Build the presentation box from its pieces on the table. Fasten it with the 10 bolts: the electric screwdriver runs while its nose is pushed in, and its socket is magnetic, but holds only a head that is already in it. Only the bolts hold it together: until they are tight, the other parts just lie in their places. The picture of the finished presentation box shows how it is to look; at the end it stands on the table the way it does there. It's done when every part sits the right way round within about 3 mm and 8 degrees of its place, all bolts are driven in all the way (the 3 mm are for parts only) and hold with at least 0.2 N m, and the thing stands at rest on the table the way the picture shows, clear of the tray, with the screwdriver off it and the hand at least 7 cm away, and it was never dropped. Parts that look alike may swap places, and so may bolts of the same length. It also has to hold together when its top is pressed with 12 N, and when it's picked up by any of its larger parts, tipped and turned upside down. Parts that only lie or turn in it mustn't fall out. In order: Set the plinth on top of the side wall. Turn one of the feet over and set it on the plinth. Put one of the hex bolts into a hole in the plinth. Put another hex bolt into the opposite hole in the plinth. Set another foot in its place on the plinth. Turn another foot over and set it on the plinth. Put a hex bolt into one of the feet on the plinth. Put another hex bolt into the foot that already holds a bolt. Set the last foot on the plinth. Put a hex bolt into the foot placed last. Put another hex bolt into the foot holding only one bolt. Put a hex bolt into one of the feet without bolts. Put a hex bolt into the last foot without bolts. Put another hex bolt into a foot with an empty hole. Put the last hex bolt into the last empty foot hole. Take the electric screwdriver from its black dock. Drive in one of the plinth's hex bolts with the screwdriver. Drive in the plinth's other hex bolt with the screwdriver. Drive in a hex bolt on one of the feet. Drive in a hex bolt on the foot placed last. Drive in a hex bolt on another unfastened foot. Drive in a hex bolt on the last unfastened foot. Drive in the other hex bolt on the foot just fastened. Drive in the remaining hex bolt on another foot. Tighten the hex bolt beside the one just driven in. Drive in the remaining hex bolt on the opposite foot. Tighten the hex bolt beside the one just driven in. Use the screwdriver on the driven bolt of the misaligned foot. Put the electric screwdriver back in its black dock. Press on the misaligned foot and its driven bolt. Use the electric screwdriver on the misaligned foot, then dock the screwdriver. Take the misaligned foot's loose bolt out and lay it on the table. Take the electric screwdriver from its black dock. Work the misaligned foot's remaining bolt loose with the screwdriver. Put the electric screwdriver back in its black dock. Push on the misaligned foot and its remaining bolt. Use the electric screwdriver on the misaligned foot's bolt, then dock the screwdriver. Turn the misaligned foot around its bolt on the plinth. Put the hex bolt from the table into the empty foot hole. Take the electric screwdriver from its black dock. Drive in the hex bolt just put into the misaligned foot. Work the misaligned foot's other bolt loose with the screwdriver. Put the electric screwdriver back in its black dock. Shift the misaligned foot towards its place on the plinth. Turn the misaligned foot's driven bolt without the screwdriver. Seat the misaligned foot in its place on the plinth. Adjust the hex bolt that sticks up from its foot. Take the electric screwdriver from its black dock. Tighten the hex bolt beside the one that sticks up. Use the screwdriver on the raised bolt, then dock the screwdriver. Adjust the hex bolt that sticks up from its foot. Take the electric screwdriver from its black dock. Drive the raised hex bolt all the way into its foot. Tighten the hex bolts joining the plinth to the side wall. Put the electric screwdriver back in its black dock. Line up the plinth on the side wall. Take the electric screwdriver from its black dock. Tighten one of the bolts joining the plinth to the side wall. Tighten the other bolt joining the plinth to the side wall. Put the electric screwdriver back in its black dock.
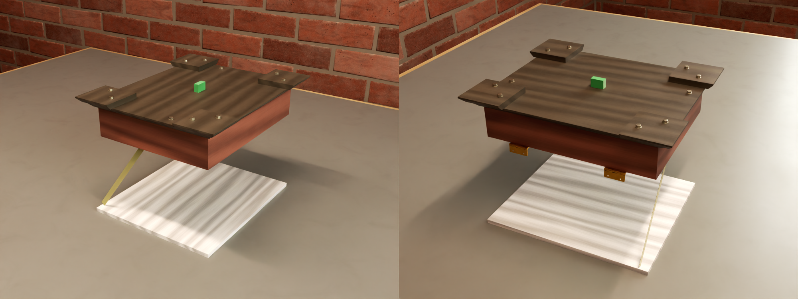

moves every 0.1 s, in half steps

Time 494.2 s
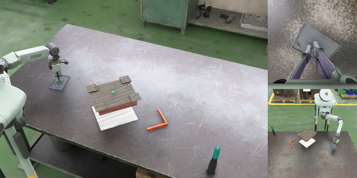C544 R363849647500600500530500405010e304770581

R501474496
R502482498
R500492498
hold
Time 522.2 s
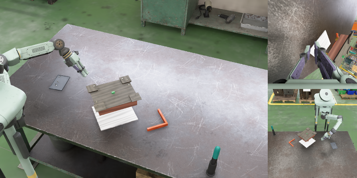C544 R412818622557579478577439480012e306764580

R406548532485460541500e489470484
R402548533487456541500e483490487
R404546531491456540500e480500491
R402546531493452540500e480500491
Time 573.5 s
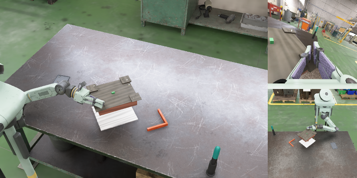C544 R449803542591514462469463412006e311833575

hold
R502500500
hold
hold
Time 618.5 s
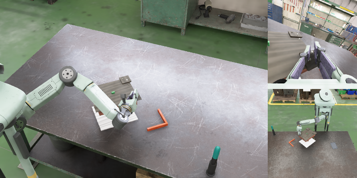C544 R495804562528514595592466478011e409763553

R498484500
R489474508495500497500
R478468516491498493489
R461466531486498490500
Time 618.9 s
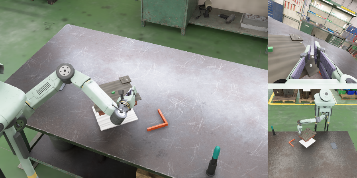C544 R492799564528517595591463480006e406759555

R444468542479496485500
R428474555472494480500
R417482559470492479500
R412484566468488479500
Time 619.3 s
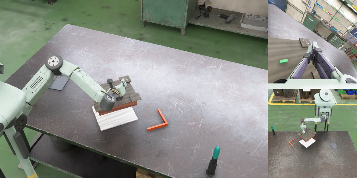C544 R477794575527531591585448492000e390755567

R412486566468488479500e392490559
R414494566468486479500
R414502566468486479500
R415516563468484481500
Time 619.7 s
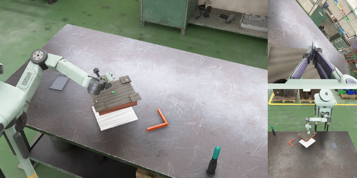C544 R459793589525548584577437513000e368755579

R415526561468484481500
R417536559470482481500
R417540561471480483500
R419544561469480485500
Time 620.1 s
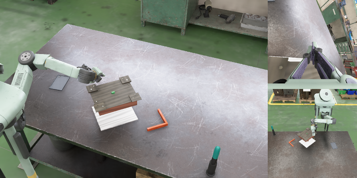C544 R442800601522563575565433537000e347764587

R417546561469478485500e403548513
R419544561471478485500
R417542561471478487500
R417542561469476487500
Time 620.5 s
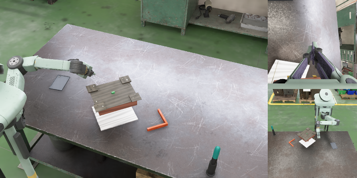C544 R427808612519574565552437557000e327774589

R419542561469476487500
R419544561472476489500
R419544559472474491500
R418544557472472493500
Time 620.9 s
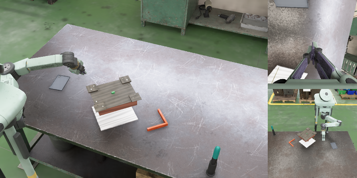C544 R409818626515586549533449580000e313784587

R416544557472472493500
R418542557473472495500
R419542559473472497500
R421542558475472496500
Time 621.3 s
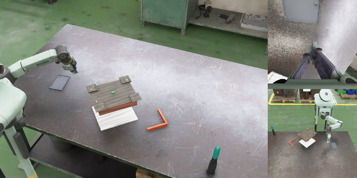C544 R392827639510594533514466593000e305791584

R421542558475470498500
R418542557475470498500
R415544559474468500500
R416544557476470502500
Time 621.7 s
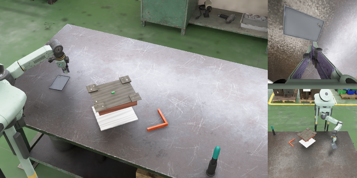C544 R375836651505599516493484598000e304795583

R420542556476470502500
R426540553478472504500
R437538547483474505500
R453534534489482504500
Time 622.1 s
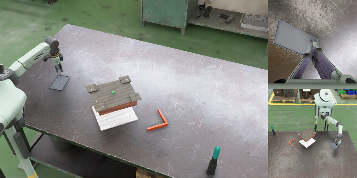C544 R360845661501600502474498597000e309795585

R467528522492488503500
R484518511496494503500
R495510505
R500506500
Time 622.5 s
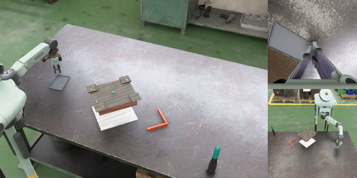C544 R357848663500600499470501595000e311796586

R500502500
hold
hold
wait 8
R500502500
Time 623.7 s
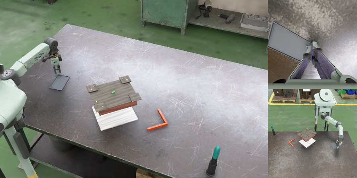C544 R357848663500600499470501596000e311796586

R502504500
R502508500
R502512500
R500514498
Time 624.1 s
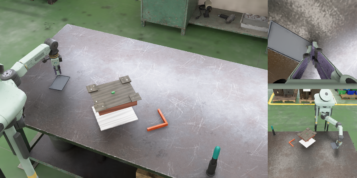C544 R358850663500600499470501596000e311797586

R501512496
R501510494
R504506489
R504502487
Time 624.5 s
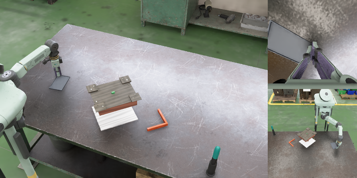C544 R358852661500600500470500596000e310798586

R506500485
R505500483
R505500483
R504494487
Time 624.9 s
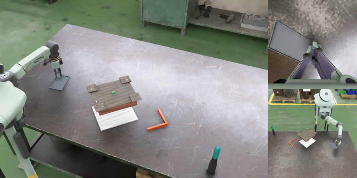C544 R359852658500600500470500595000e308799585

R503488491500500500540
R500478498
R499472504
R499474506
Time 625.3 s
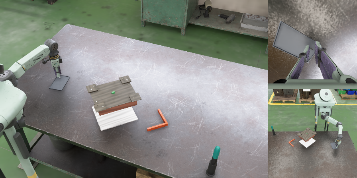C544 R359847658500600500470500595020e307797585

R499480504
hold
R500496500
hold
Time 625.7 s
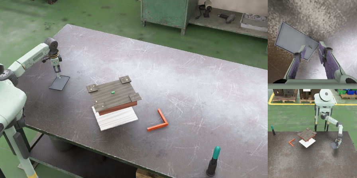C544 R359845658500600500470500595040e308796585

hold
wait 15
R500500500500504500472
R500498500500510500500
R500496500500522500500
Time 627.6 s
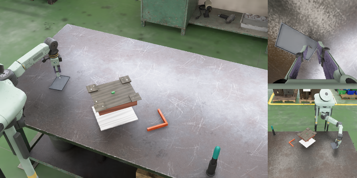C544 R359845658500600500473500596030e308796585

R502496498500538500500
R502496498500552500500
R502494498500562500500
R500494500500566500500
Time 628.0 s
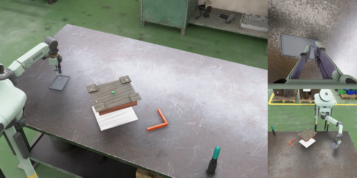C544 R359844658500600500513500599012e307794585

R500494498500568500500
R500492498500570500500
R502492498500568500500
R502492498500568500500
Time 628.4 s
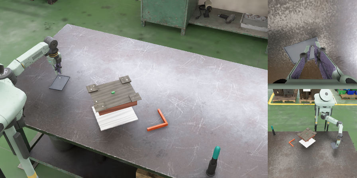C544 R360843658500600500558500581012e307793585

R502492498500570500500
R502492498500570500500
R502492498500570500500
R502494498500566500500
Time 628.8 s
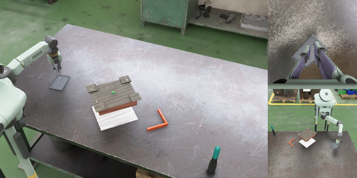C544 R360841657500600500587500549012e307791585

R500494498500568500500
R500492498500570500500
R502492498500568500500e500500500
R502492498500568500500
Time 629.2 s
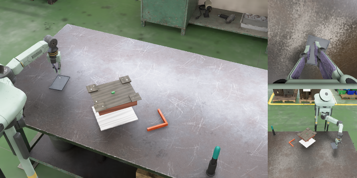C544 R360840656500600500600500497012e306790585

R502494498500570500500
R502492498500570500500
R501496496498568500500
R502498498498570500500
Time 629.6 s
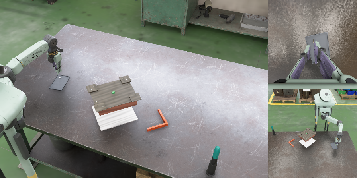C544 R360838656500600500589500455012e306790585

R500500498500570500500
R500504498500570500500
R500506498500568500500
R502508498500568500500
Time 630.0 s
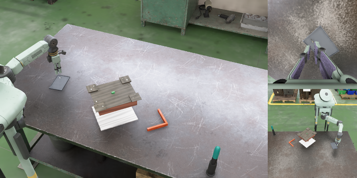C544 R361839655500600499552499415012e306789584

R502506498500568500500
R502506498500570500500
R502508500500568500500
R502508500500570500500
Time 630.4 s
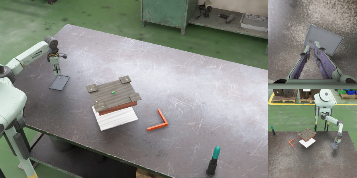C544 R361841655500600500505500400012e306790584

R502508498500568500500
R502506498500570500500
R502508498500568500500
R502508498500568500500
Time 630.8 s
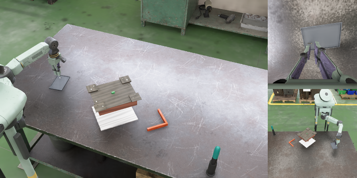C544 R361842654500600500458500409012e305790584

R499508496500570500500
R500508498500570500500
R502508498500568500500
R502508498500570500500
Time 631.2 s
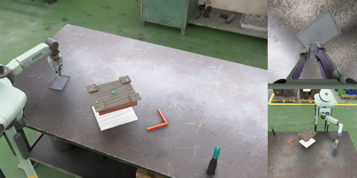C544 R361844654500600500423500436012e305790584

R500506498500568500500
R500508498500568500500
R502508498500566500500
R502510498498556500500
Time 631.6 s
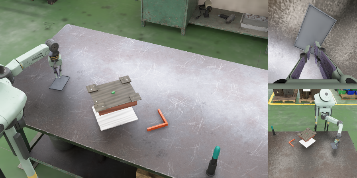C544 R361845654500600500402500479012e304791584

R500510500498546500500e502512500
R500508500500532500500
R500506500500516500500
R500500500500506500500
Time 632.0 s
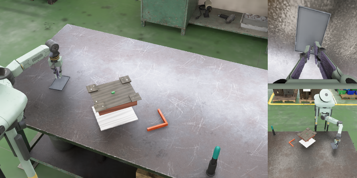C544 R361847654500600500400500504012e304792584

hold
hold
hold
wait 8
R500502500500500500503
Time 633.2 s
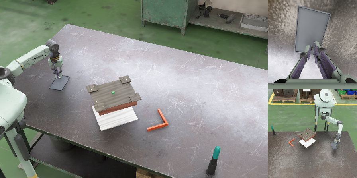C544 R361847653500600499400500504012e305792584

R500504500
R500508498500500500496
R500512498
R500518500500498500500
